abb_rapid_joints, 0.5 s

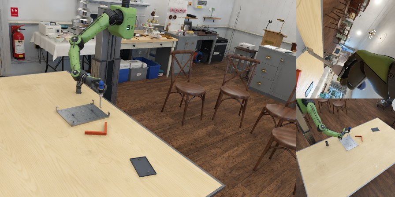R joints -20 54 62 50 -29, 437 -533 951, 93 -32 -20, 34 93 9, 25, tips 16 29 123, 23 69 125, 7 69 124, -10 43 56. Torso joints 821. Base. Camera 1657 -1619 1657, -55 73 -40, 75 65 15
MoveAbsJ [-19.8,53.6,62.4,49.8,-29.2], vmax, fine, tool0;
g_MoveTo 25.2;
Set_thumb [15.8,28.7,123.1];
Set_index [23.4,68.9,125.4];
Set_middle [6.6,68.9,124.5];
Set_ring [-9.8,42.8,56.1];
Set_torso [820.6];
Set_base [0.0,0.0,0.0];

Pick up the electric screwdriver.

MoveAbsJ [-19.6,53.6,62.0,50.1,-29.1], vmax, fine, tool0;
g_MoveTo 10.3;
Set_thumb [17.8,53.6,114.2];
Set_index [22.4,55.8,121.4];
Set_middle [5.8,56.1,120.1];
Set_ring [-9.8,42.4,55.7];
Set_base [0.2,0.0,0.0];
